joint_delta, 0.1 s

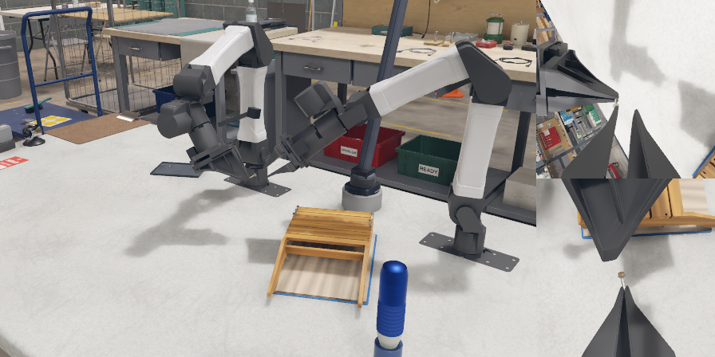R joints 10 -3 114 65 57 66, 286 -134 141, -4 54 -84, 83 48 27, 1. L joints 64 -4 122 8 103 79, 254 -96 152, 56 -60 -58, -11 63 -77, 16. Camera 1150 657 618, -71 -59 -38, -64 77 -2

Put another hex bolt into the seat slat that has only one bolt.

R500500500500500500499 L499513498493497497500
